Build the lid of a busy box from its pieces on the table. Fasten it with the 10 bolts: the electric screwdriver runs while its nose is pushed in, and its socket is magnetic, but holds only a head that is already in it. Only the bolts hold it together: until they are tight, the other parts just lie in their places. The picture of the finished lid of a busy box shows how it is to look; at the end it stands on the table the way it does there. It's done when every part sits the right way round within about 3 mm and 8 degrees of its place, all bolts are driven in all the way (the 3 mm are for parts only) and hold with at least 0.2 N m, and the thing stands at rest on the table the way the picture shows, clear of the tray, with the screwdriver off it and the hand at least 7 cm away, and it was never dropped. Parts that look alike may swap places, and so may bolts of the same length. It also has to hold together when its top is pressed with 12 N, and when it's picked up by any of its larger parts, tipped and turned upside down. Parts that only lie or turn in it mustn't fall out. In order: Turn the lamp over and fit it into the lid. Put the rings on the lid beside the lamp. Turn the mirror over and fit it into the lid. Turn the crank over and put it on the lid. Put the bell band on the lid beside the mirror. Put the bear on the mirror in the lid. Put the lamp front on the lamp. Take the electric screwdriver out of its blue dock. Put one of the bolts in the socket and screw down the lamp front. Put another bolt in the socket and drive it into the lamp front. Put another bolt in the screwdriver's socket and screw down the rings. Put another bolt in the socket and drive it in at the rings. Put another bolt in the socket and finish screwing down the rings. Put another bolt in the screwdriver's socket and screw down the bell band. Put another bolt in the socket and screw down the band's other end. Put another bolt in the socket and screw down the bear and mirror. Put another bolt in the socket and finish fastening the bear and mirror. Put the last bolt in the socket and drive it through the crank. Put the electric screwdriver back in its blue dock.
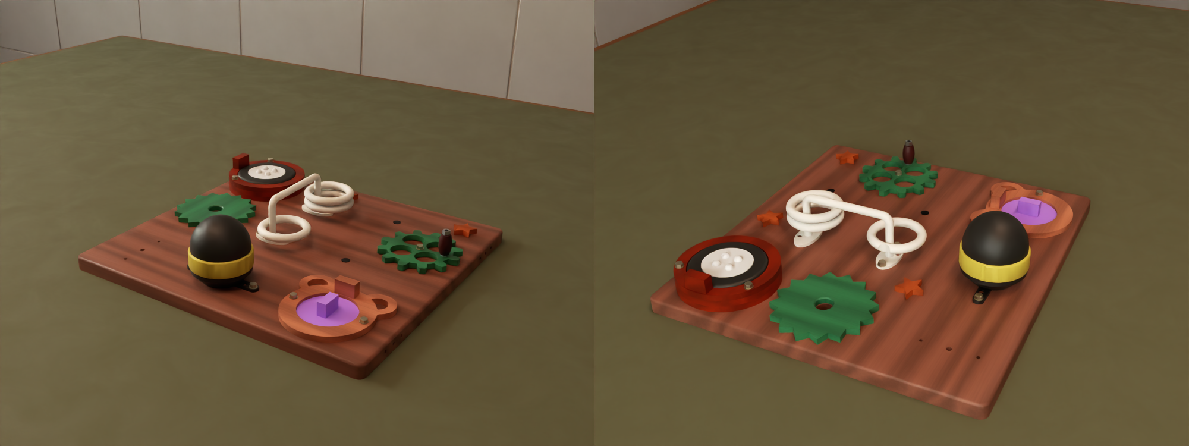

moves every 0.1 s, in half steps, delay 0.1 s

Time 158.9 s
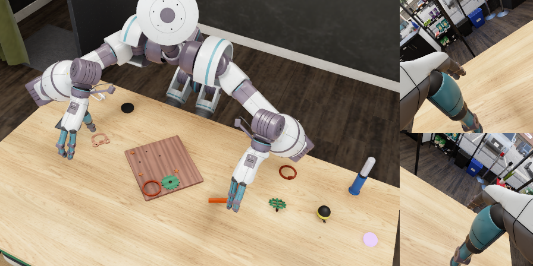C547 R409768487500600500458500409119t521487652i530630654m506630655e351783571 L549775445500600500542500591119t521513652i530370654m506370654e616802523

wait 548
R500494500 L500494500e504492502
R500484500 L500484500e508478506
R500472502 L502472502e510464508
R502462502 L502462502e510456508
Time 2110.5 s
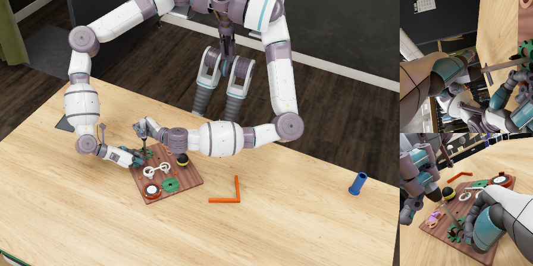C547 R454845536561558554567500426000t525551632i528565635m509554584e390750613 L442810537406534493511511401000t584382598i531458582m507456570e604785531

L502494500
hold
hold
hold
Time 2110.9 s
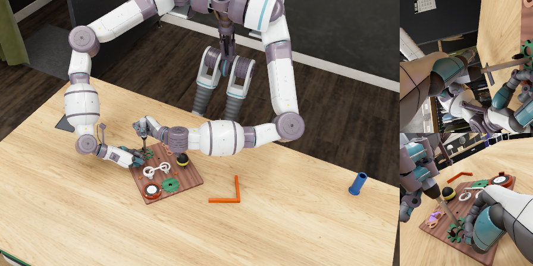C547 R454845536561558554567500426000t525551632i528565635m509554584e390750613 L442809537406534493511511401000t584382598i531458582m507456570e604785530

hold
hold
hold
hold
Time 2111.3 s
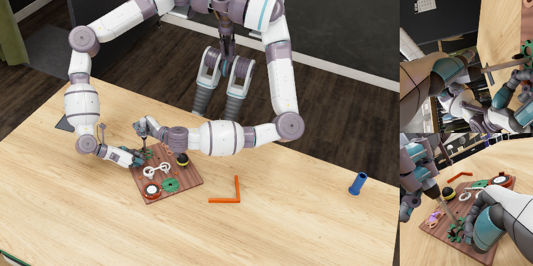C547 R454845536561558554567500426000t525551632i528565635m509554584e390750613 L442809537406534493511511401000t584382598i531458582m507456570e604785530

hold
hold
hold
hold
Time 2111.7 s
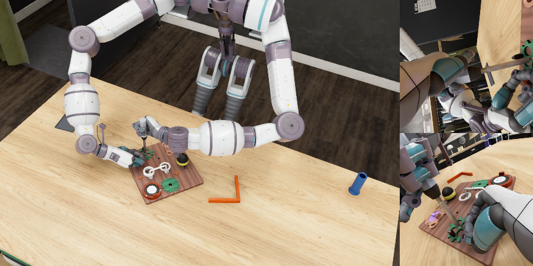C547 R454845536561558554567500426000t525551632i528565635m509554584e390750613 L442809537406534493511511401000t584382598i531458582m507456570e604785530

hold
hold
hold
hold
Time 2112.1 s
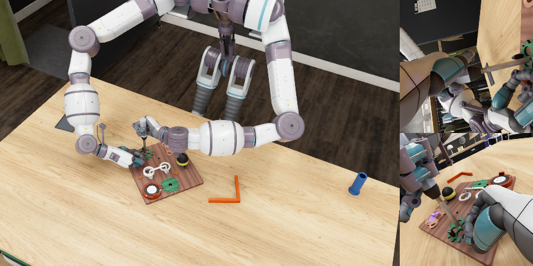C547 R454845536561558554567500426000t525551632i528565635m509554584e390750613 L442809537406534493511511401000t584382598i531458582m507456570e604785530

hold
hold
hold
hold
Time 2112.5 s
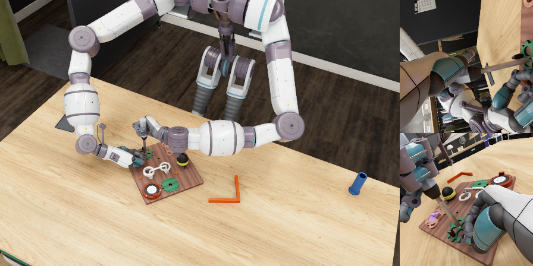C547 R454845536561558554567500426000t525551632i528565635m509554584e390750613 L442809537406534493511511401000t584382598i531458582m507456570e604785530

hold
hold
hold
hold
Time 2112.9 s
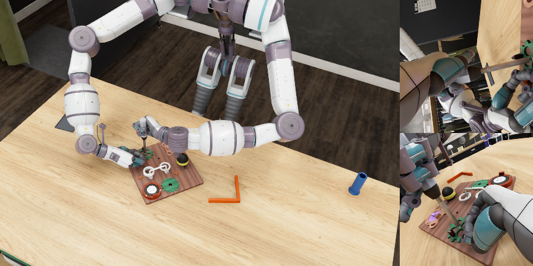C547 R454845536561558554567500426000t525551632i528565635m509554584e390750613 L442809537406534493511511401000t584382598i531458582m507456570e604785530

hold
hold
hold
hold
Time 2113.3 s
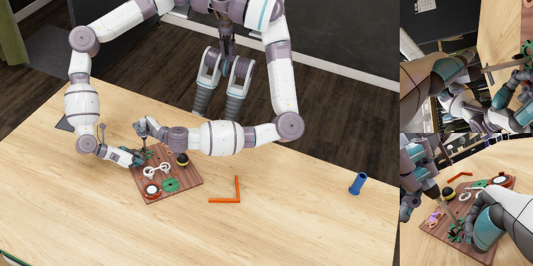C547 R454845536561558554567500426000t525551632i528565635m509554584e390750613 L442809537406534493511511401000t584382598i531458582m507456570e604785530

hold
hold
hold
hold
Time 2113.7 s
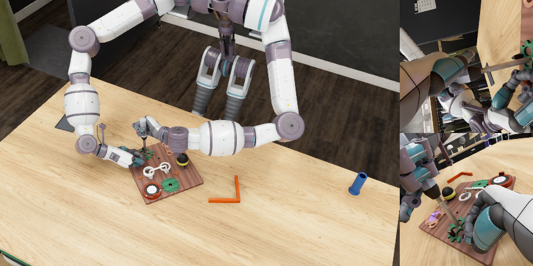C547 R454845536561558554567500426000t525551632i528565635m509554584e390750613 L442809537406534493511511401000t584382598i531458582m507456570e604785530

hold
hold
hold
hold
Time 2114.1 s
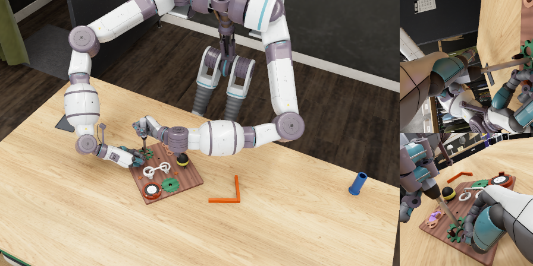C547 R454845536561558554567500426000t525551632i528565635m509554584e390750613 L442809537406534493511511401000t584382598i531458582m507456570e604785530

hold
hold
hold
hold
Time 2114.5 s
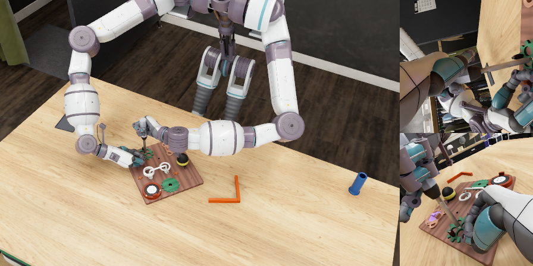C547 R454845536561558554567500426000t525551632i528565635m509554584e390750613 L442809537406534493511511401000t584382598i531458582m507456570e604785530

hold
hold
hold
hold
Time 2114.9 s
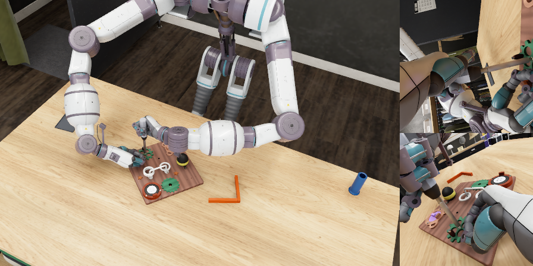C547 R454845536561558554567500426000t525551632i528565635m509554584e390750613 L442809537406534493511511401000t584382598i531458582m507456570e604785530

hold
hold
hold
hold
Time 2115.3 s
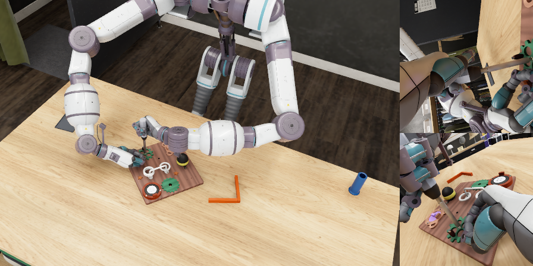C547 R454845536561558554567500426000t525551632i528565635m509554584e390750613 L442809537406534493511511401000t584382598i531458582m507456570e604785530

hold
hold
hold
hold
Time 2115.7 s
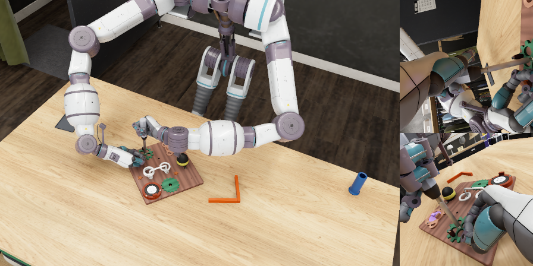C547 R454845536561558554567500426000t525551632i528565635m509554584e390750613 L442809537406534493511511401000t584382598i531458582m507456570e604785530

hold
hold
hold
hold
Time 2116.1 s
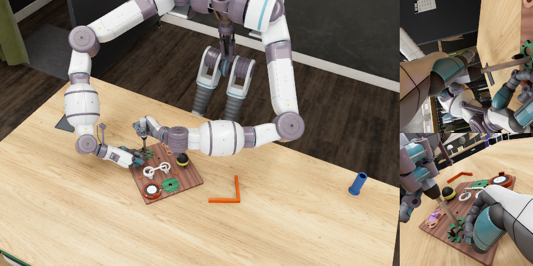C547 R454845536561558554567500426000t525551632i528565635m509554584e390750613 L442809537406534493511511401000t584382598i531458582m507456570e604785530

hold
hold
hold
hold
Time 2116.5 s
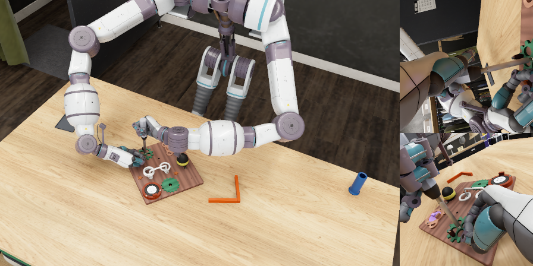C547 R454845536561558554567500426000t525551632i528565635m509554584e390750613 L442809537406534493511511401000t584382598i531458582m507456570e604785530

hold
hold
hold
hold
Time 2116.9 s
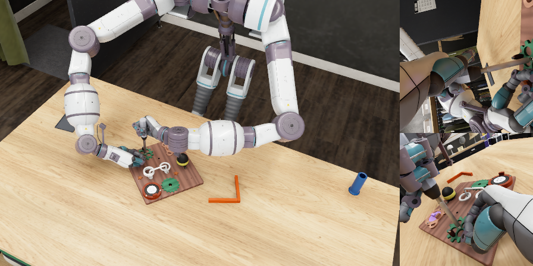C547 R454845536561558554567500426000t525551632i528565635m509554584e390750613 L442809537406534493511511401000t584382598i531458582m507456570e604785530

hold
hold
hold
hold
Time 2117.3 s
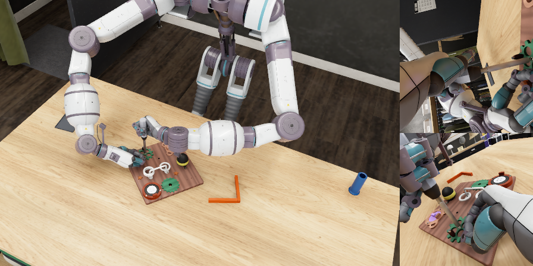C547 R454845536561558554567500426000t525551632i528565635m509554584e390750613 L442809537406534493511511401000t584382598i531458582m507456570e604785530

hold
hold
hold
hold
